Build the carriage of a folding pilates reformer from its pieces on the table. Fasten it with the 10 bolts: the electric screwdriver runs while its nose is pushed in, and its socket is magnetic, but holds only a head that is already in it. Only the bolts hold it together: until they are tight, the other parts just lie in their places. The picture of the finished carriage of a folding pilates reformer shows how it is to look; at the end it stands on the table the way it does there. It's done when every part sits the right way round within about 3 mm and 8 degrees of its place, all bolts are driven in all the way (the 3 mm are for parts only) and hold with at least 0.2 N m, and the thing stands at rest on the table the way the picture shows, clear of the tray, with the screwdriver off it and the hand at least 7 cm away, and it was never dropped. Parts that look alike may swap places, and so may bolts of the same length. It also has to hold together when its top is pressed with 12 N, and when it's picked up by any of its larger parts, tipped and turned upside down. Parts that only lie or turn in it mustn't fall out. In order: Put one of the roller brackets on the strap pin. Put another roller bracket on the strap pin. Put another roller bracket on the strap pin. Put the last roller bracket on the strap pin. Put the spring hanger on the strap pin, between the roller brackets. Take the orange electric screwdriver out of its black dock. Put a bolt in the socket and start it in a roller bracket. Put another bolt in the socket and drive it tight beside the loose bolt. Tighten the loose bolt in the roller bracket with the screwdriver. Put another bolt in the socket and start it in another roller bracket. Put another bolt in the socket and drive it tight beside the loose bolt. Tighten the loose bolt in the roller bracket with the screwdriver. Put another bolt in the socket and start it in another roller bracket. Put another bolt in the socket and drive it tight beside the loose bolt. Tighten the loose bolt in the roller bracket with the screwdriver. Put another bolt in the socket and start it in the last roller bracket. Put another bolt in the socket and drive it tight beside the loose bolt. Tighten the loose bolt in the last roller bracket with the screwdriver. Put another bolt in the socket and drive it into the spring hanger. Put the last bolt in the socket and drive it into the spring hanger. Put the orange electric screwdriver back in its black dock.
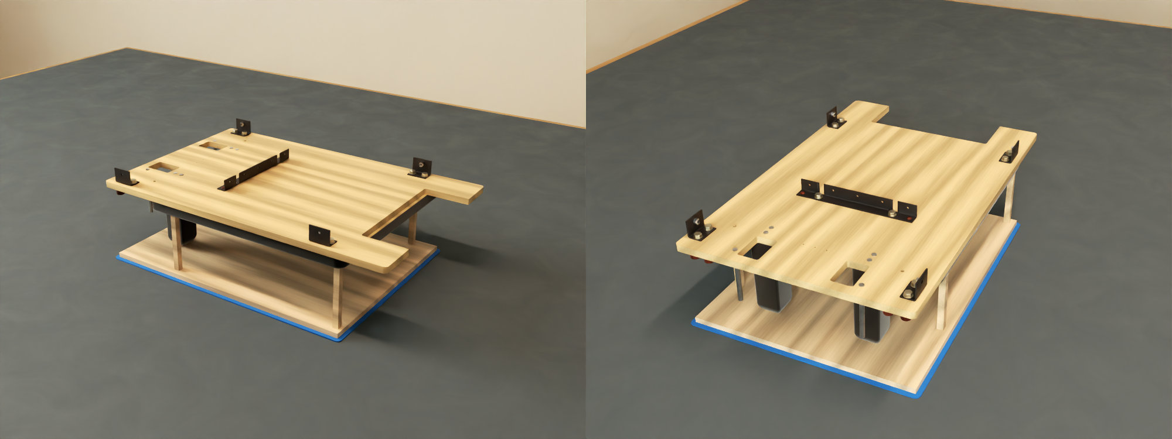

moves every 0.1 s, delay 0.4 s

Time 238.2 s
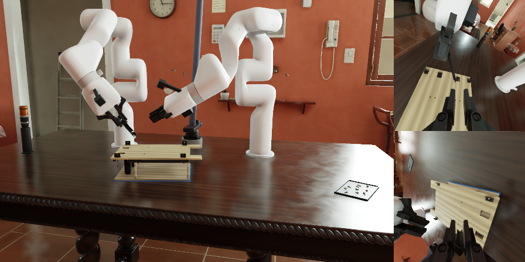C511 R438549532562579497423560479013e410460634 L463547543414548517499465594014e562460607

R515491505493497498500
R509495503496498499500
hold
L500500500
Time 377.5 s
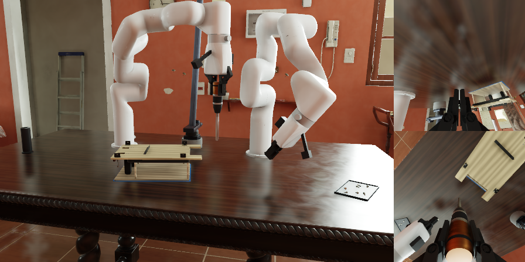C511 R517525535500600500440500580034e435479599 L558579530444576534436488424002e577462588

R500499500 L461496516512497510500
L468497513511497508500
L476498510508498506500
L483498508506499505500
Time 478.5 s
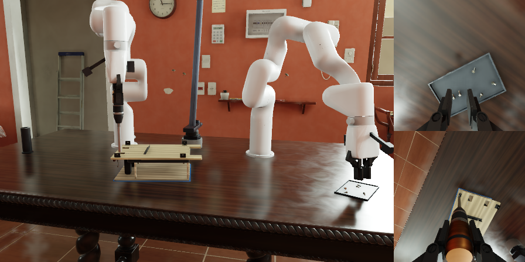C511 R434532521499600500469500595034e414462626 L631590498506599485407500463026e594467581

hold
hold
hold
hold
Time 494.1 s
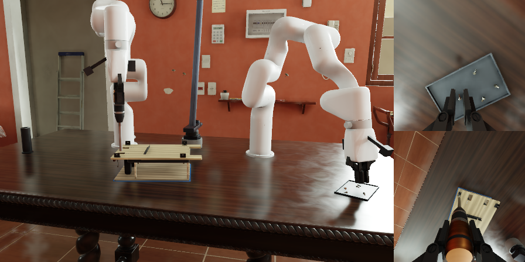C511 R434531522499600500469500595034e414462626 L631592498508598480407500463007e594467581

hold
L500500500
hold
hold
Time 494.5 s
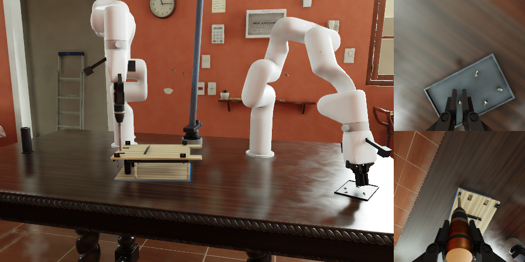C511 R434531522499600500469500595034e414462626 L631594498510597476407500463008e595468580

hold
L499500499
hold
hold
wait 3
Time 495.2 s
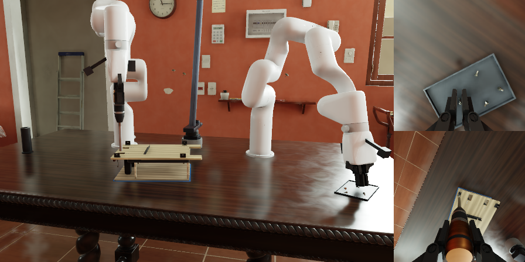C511 R434531522499600500469500595034e414462626 L631594498510597476407500463008e595468580

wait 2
L500502500
L500503500
L500505500
L500504500
L500505500
L500504500
L500500500
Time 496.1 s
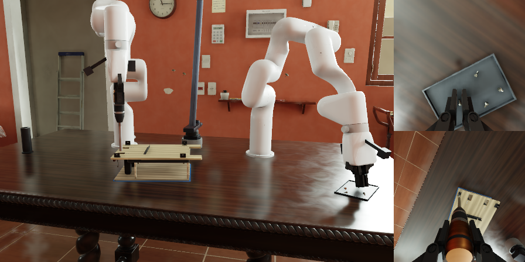C511 R434531522499600500469500595034e414462626 L631595498510597476407500463008e595468579

hold
hold
hold
hold
hold
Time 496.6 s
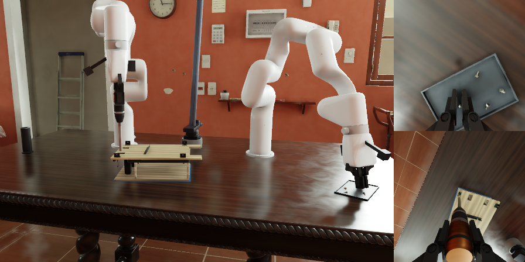C511 R434531522499600500469500595034e414462626 L631596498510597477407500463008e595469579

hold
hold
hold
L499501500500500500495
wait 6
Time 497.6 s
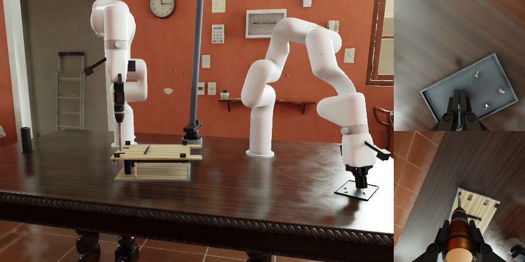C511 R434531522499600500469500595034e414462626 L631596498510597476407500463002e595469579

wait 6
R502496500 L500496500
R506490501 L500487500
R514488503500498500500 L496478500500500501500
R523492504500497500500 L489474503502499503500
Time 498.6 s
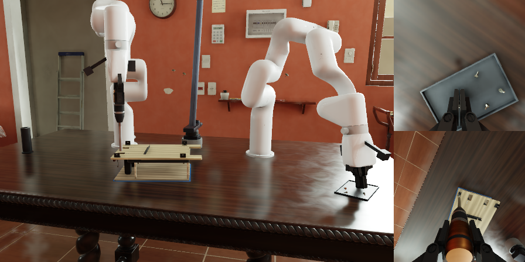C511 R434531522499600500469500595034e414462626 L631596498510597476407500463002e595469579

R535497505500496500500 L478481509505497507500
R547496506500495500500 L468488514507495510500
R554494508500494500500 L459495520510494513500
R554496509500494500500 L454495522511493514500
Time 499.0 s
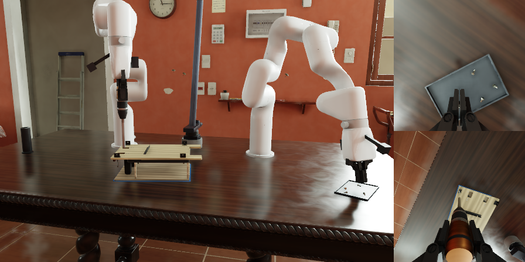C511 R439528523500600500467500595034e415462626 L628589499508597477407499463002e591466584

R552497508500494500500 L452493522512493515500
R554497508500493500500 L448493522513493515500
R554498508500493500500 L448493521514493515500
R553498508500494500500 L448493522514492514500
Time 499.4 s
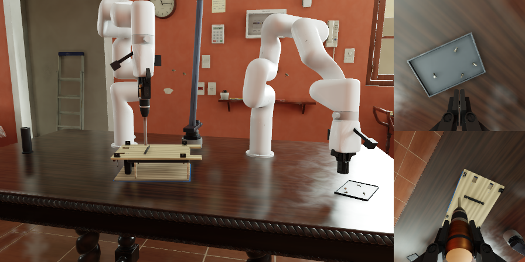C511 R460526525499600500460500592034e419463623 L613585506493599490412489454002e583462589

R554497508500494500500 L447492522515492514500
R556495509499493500500 L445493523515493514500
R551496510499494500500 L446493523515493514500
R548497510500495499500 L444493523516493514500
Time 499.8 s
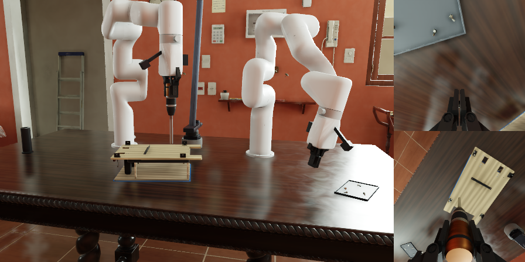C511 R482526528499600500452500588034e425466617 L592582516474596506420482442002e576461592

R541500509500495499500 L445492522516494513500
R532501506500496500500 L447493523516494513500
R526500505500497500500 L447493524517494513500
R518499504 L449493522517494512500
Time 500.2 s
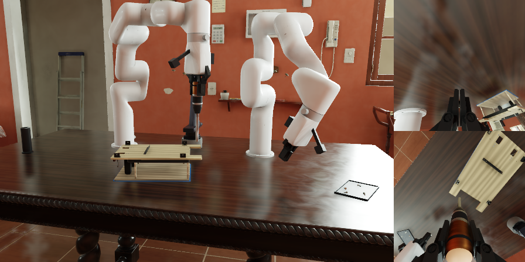C511 R505524532499600499444500583034e435471611 L569579526455587523430482431002e573460593

R510499502 L451493520516495511500
R504499501 L456495518515496510500
L463496516513497509500
L471497513510497507500
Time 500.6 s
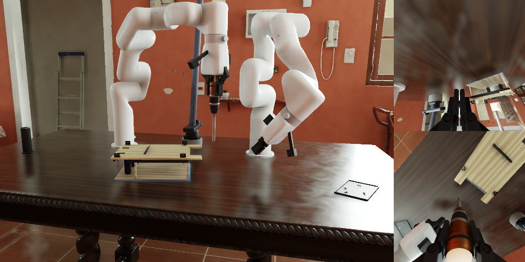C511 R516525534499600500441500580034e441477607 L547576536440571537439489421002e573461592

L477497509508498505500
R499499500500499500500 L484498506506499503500e507502493
L491499502503499502500
R500499500 L496500501
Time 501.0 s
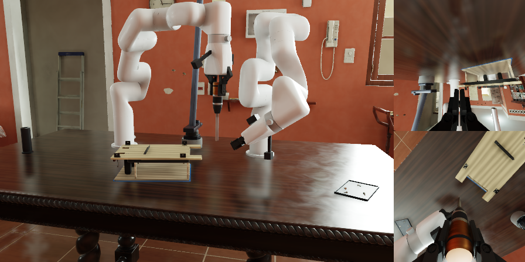C511 R517525534499600500441500580034e442477607 L532574543430555546444497417002e575462588

hold
hold
hold
hold
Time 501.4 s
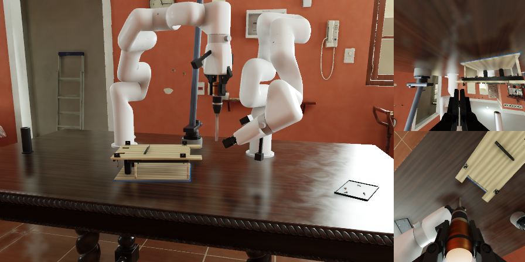C511 R517525534499600500440500580034e442477607 L527573545428550548445500417002e576462586

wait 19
R504498507
R509496516
R515493525500500500500
R516492527
R515494527
R514497525
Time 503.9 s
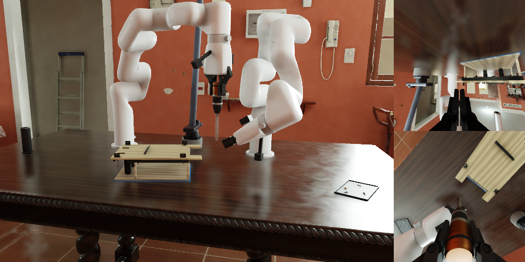C511 R518525536499600500440500580034e442476608 L527573545428550548445500417002e576462586

R507503515
R501507506
R498505499
R499502499
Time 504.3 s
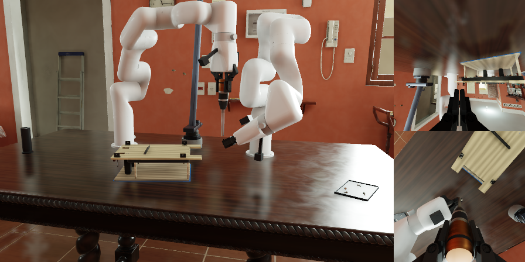C511 R524522547499600500440500580034e443474612 L527573545428550548445500417002e576462586

hold
hold
hold
hold
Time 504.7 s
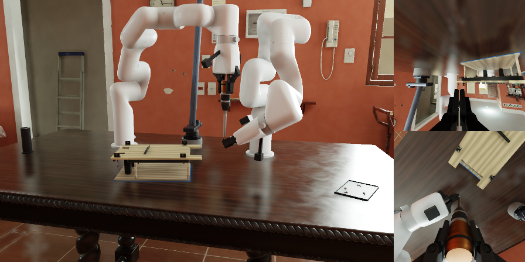C511 R525524549499600500440500580034e442474613 L527573545428550548445500417002e576462586

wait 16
R499500499
R498502497
R497503496
hold
L500499500
R501498500
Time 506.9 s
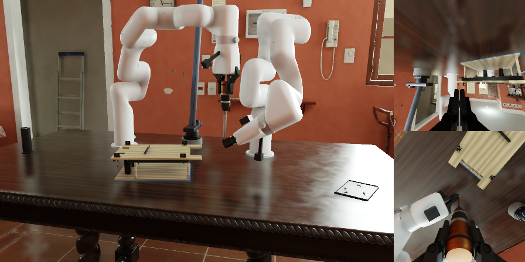C511 R525525549499600500440500580034e442474613 L527573545428550548445500417002e576462586

hold
hold
hold
hold
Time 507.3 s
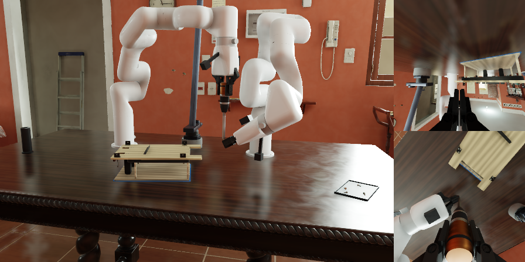C511 R524526548499600500440500580034e441473613 L527573545428550548445500417002e576462586

R499500500
hold
R500500500
hold
R500501500
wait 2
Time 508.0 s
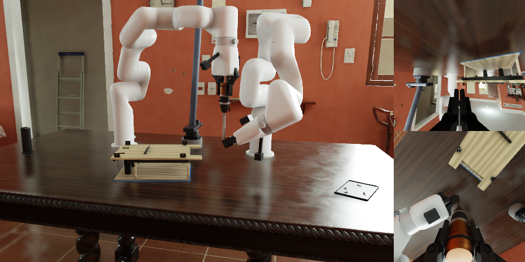C511 R524526548499600500440500580034e441473613 L527573545428550548445500417002e576462586

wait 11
R500500500500499500500
R500500500500493500500
R500499500500488500500
R501499499500485500500
R501499499500488500500
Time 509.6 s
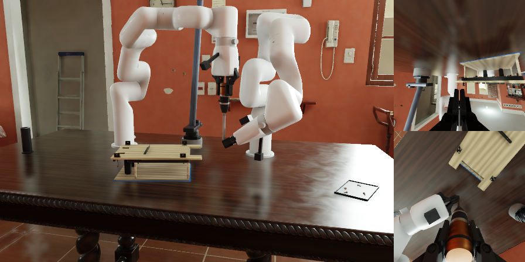C511 R524526548499600500440500580034e441473613 L527573545428551548445500417002e576462586

R501500500500499500500
R501499501499511500500
R501499502500517500500
R500499502500519499500
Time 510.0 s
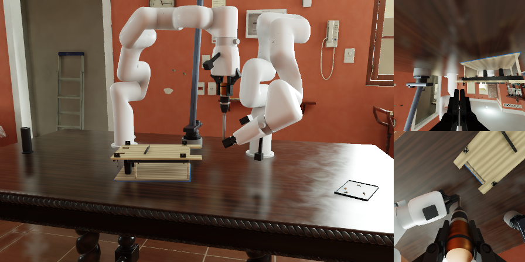C511 R524526548499600500426500568034e441474613 L527573545428551548445500417002e576462586

R498500501500518499500
R498499500500516500500
R498499500500515501500
R499499498500511500500
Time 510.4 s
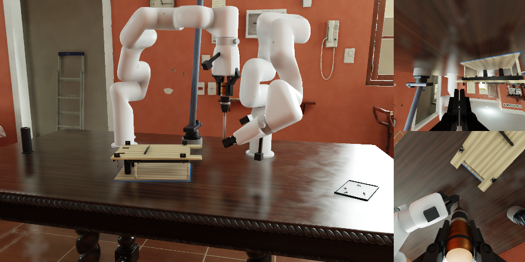C511 R525526548499600500442500582034e441473613 L527573545428550548445500417002e576462586

R499500498500500500500
R500500498500489500500
R502499499500482500500
R502499499500481500500 L500500500
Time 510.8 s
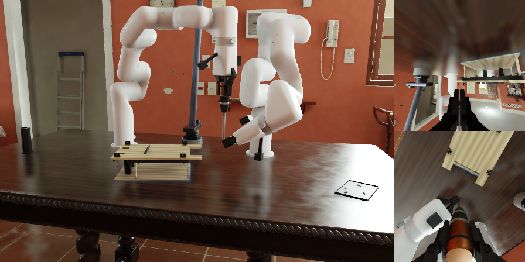C511 R524526548499600500460500592034e441473614 L527573545428550548445500417002e576462586

R501499500499481499500
R501499501499481499500
R501499501500481500500
R501500501500487500500
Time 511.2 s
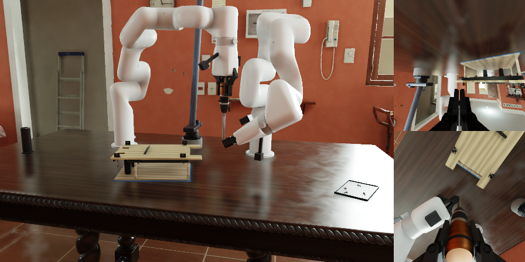C511 R524526548499600500442499581034e442474613 L527573545428550548445500417002e576462586

R499500500500500499500
R500500500500511499500
R499501500500517500500
R500501500500517501500
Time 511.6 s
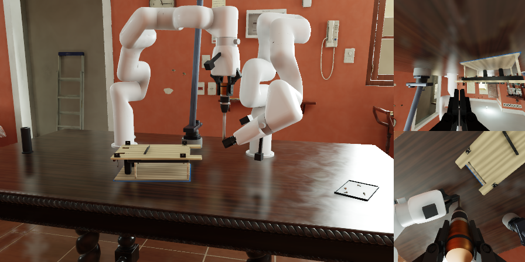C511 R524526548499600499424500565034e441473613 L527573545428550548445500417002e576462586

R500500500500510501500
hold
hold
R500500501500500500500
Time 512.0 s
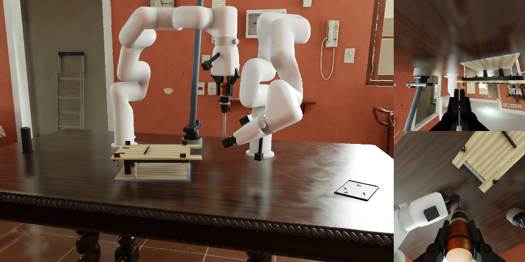C511 R524526548500600499438500579034e441473613 L527573545428550548445500417002e576462586

hold
hold
R500500500
hold
hold
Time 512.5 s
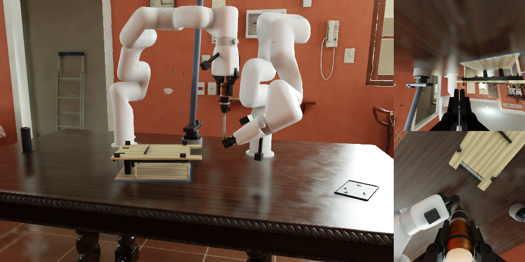C511 R524526548499600499441500580034e441473613 L527573545428551548445500417002e576462586

hold
R500498500
R501495501
R503493501
R505494502
R504498502 L500501500
R503500501
R501498500
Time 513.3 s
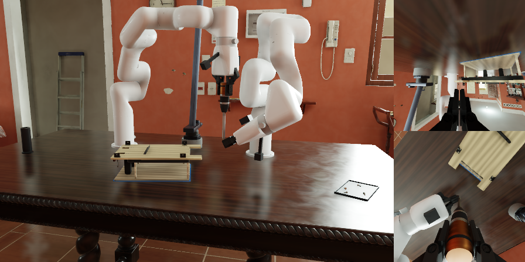C511 R525525548499600500440500580034e442474613 L527573545428550548445500417002e576462586

hold
hold
hold
hold
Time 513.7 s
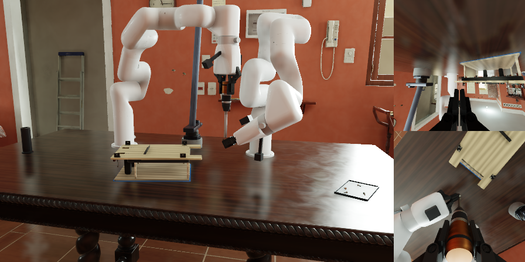C511 R526524549499600499440500580034e443474613 L527573544428550548445500417002e576462586

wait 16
R499500500
R498501499
R496502498
R496502497
R497502497
L500499500
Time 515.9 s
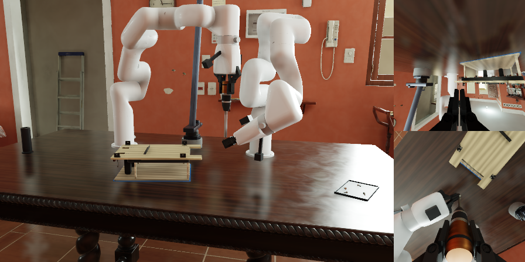C511 R526525549499600499440500580034e442474613 L527573545428550548445500417002e576462586

hold
hold
hold
hold
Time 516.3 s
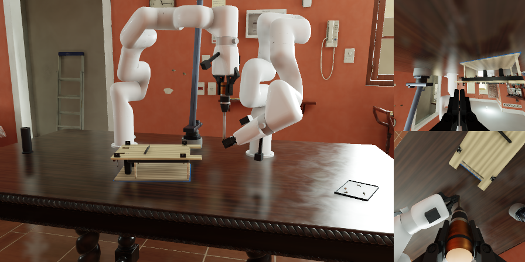C511 R524526548499600500441500580034e442474613 L527573545428550548445500417002e576462586

R499499501
R499498501
R499498501
hold
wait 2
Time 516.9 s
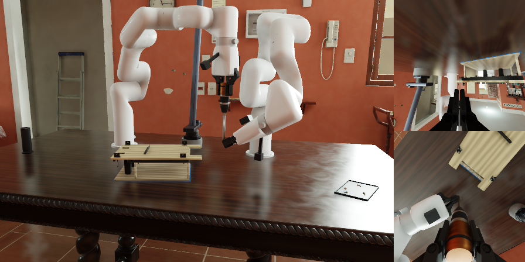C511 R524526548499600499440500580034e441473613 L527573545428550548445500417002e576462586

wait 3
R500500500
hold
hold
R500500500
hold
R500501500
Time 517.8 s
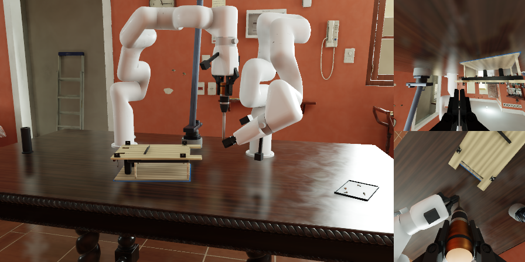C511 R524526548499600499440500580034e441473613 L527573545428550548445500417002e576462586

hold
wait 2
R500500500
hold
hold
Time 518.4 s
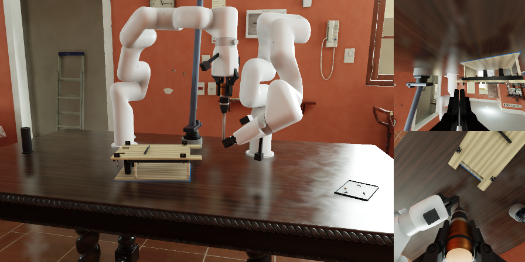C511 R524526548499600499440500580034e441473613 L527573545428550548445500417002e576462586

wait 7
L500500500500500500514
hold
L500500500500500500508
hold
hold
hold
hold
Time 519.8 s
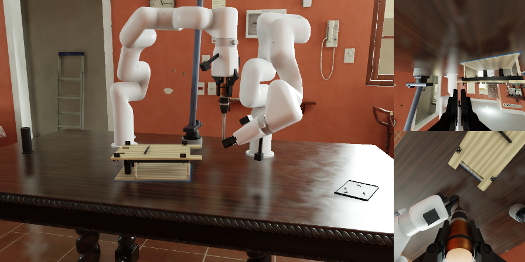C511 R524527548499600500440500580034e441473613 L527573545428550548445500417015e576462586

hold
hold
hold
hold
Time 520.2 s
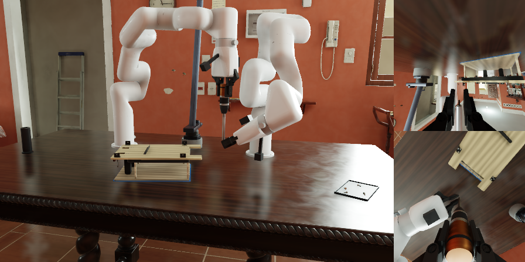C511 R524527548499600499440500580034e441473613 L527573545428550548445500417014e576462586

hold
hold
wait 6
R500498500 L501500500
R498492500 L506496497
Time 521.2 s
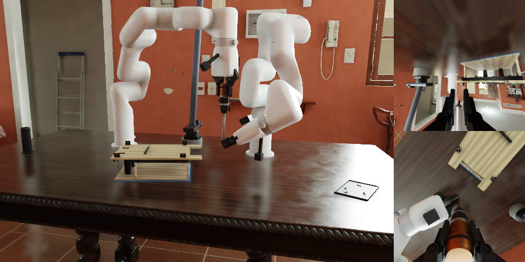C511 R524527548499600499440500580034e441473613 L527573545428550548445500417014e576462586

R496484499 L512493493500500500512
R488484496500501499500 L518491489499500499500
R479490493 L521493489499500498500
R465498489500502500500 L527497486496500495500
R455500487500503501500 L533502487494501492500
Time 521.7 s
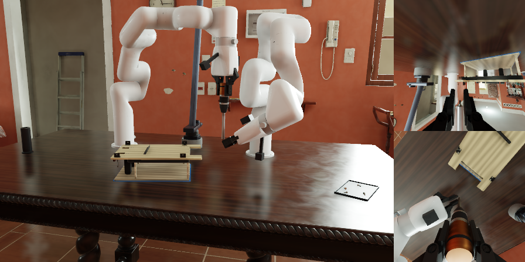C511 R523524548499600499440500580034e441473614 L529572543428551547445500417014e576462586

R449500484500503500500 L540505485491502489500
R447502484501503500500 L546506483490502488500
R446503484500503500500 L550506481489501486500
R445502483500503500500 L549506481489502486500
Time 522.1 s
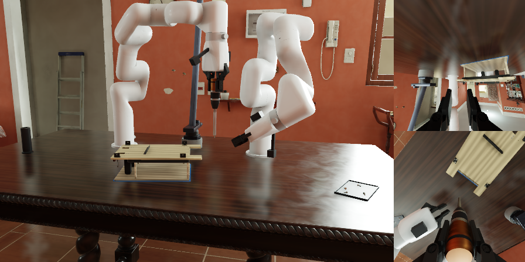C511 R510522544500600499443501582034e433468617 L540571538432558545445499417026e576462588

R446502483500503500500 L548506481489502486500
R448501483500503500500 L550507481489502485500
R448499483500503500500 L552507482488502485500
R447500483500503501500 L550507484489502485500
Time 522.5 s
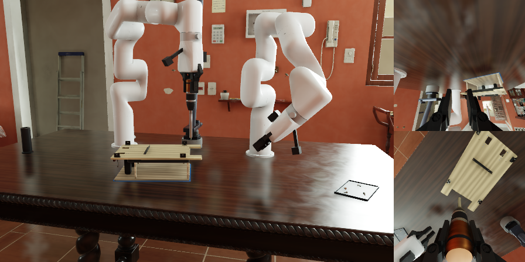C511 R488523538500600499446500584034e424464623 L560573530445575536442496418026e576461591

R447501483500503501500 L551506482489502485500
R446500483500503500500 L552505479489503485500
R445501484500503500500 L554506478489502485500
R448501485500503500500 L552507479489502485500
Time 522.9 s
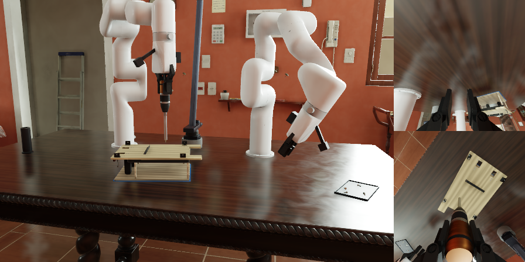C511 R466524531500600500450500587034e418462627 L581576522462589524439495421026e576461592

R456502487 L551509481489502484500
R464503489500502500500 L549509483490503485500
R473507491 L549508483490503485500
R481512494 L548507484490502486500e517504495
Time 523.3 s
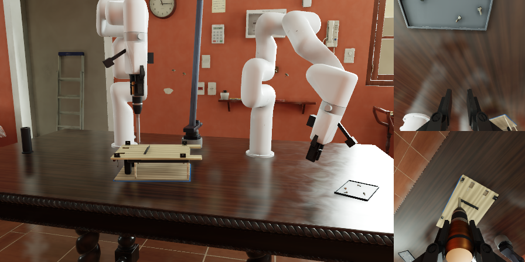C511 R443524525500600499453501588034e415461628 L603578513481598510436495423026e579461590

R491515497 L541507484491502487500
R499511499500501500500 L534509486493501490500
R501505499 L522514489495501493500
R501502500 L514520495497500496500
